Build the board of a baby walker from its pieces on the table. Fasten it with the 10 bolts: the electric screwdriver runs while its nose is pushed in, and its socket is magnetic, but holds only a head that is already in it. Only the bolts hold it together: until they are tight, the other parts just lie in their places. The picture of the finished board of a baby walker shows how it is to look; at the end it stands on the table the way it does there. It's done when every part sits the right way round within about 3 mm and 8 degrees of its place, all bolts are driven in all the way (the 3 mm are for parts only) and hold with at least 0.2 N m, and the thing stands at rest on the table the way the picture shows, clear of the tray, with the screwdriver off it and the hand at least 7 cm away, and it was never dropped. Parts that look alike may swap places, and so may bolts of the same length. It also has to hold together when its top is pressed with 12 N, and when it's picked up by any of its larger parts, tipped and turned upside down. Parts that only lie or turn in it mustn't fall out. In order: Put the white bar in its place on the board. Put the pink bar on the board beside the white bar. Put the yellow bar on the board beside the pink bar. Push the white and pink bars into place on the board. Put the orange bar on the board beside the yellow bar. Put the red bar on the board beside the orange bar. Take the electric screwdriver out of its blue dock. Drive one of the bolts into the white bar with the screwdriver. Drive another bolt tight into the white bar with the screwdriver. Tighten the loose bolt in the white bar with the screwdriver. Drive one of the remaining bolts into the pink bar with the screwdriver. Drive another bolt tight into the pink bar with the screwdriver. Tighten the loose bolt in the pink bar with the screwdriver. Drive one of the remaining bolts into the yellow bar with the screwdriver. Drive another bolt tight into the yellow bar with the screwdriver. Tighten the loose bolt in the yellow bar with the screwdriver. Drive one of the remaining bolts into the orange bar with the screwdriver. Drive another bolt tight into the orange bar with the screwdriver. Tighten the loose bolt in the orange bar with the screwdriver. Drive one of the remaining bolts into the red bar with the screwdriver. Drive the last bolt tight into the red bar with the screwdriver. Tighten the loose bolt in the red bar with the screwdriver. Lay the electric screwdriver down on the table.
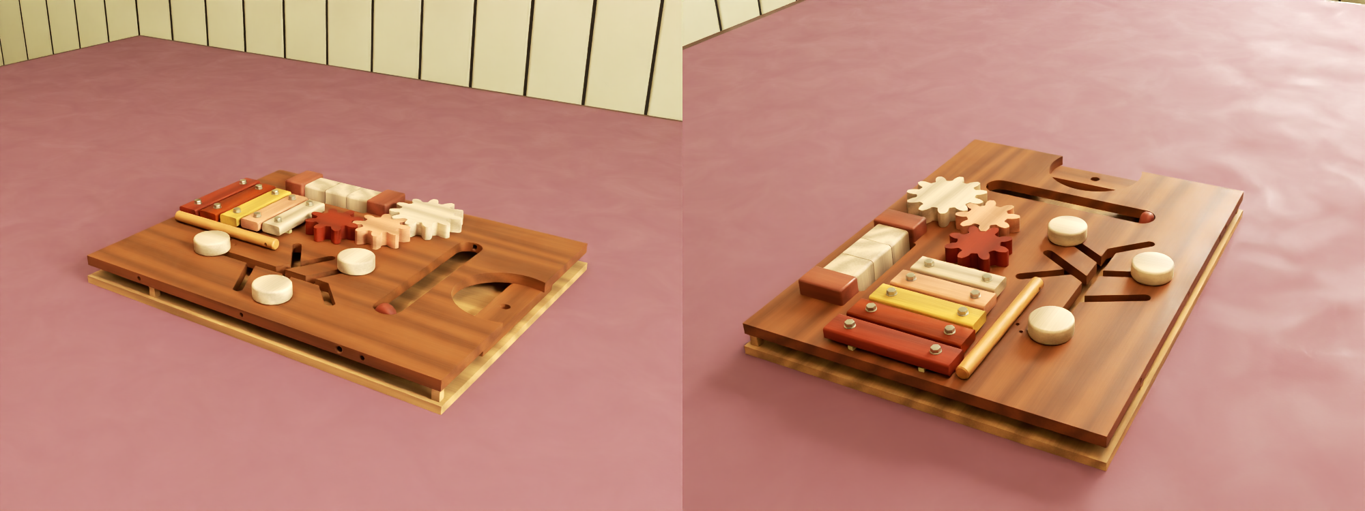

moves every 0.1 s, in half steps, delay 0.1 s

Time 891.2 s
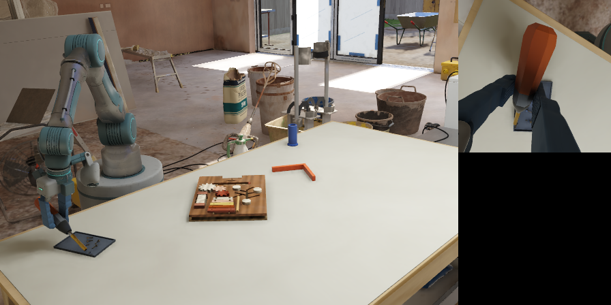C519 R372655574487598511560499580033e385542649

hold
hold
hold
hold
hold
hold
hold
R500494503498500501500
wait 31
R501498504500498500500
R502502506500496500500
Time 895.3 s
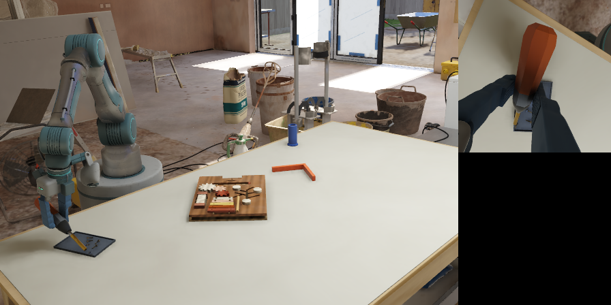C519 R372655574486599511560500580033e385542649

R502504506
R502504503498498501500
R503504500
R503502498498500497500
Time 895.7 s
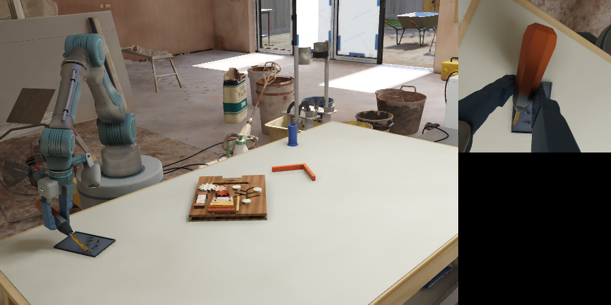C519 R372657575486599510558500581033e386542649

R503502498497500495500
R503504498495500493500
R504504499494500495500
R504506499494500495500
